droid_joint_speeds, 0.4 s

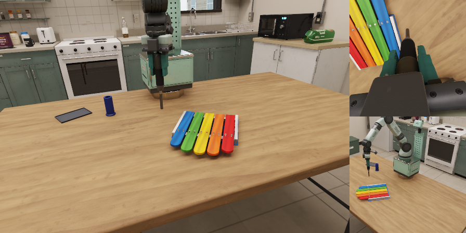R joints 33 30 22 108 -15 45 33, 438 -154 250, 0 0 -100, -58 -81 0, 34. Camera 1168 -337 431, -86 28 -43, 32 95 -4

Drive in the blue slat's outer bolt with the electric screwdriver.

[-0.29, 0.34, -0.09, -0.26, -0.11, -0.08, 0.21, 0.74]
